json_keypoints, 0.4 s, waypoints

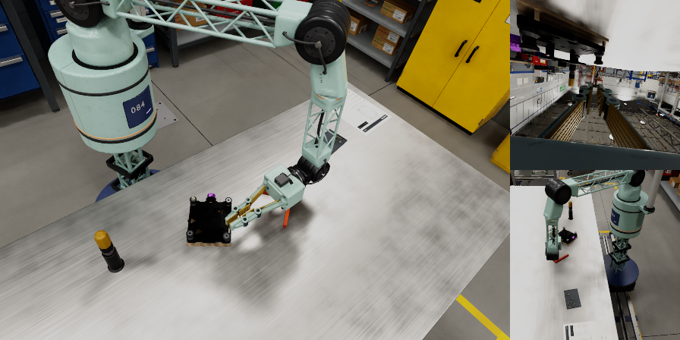R 625 -153 125, -36 -93 -9, 93 -36 0, 11. Base. Camera 876 -629 1011, -26 59 -76, 86 50 9
{"arm": {"points": [668.1, -41.2, 136.0, 610.9, -147.2, 124.9, 639.4, -158.2, 125.0]}, "base": [0.0, 0.0, 0.000]}

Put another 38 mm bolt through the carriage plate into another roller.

{"arm": {"points": [669.7, -55.4, 158.3, 608.6, -158.1, 143.0, 626.6, -166.9, 143.2]}, "base": [0.1, 0.0, 0.000]}
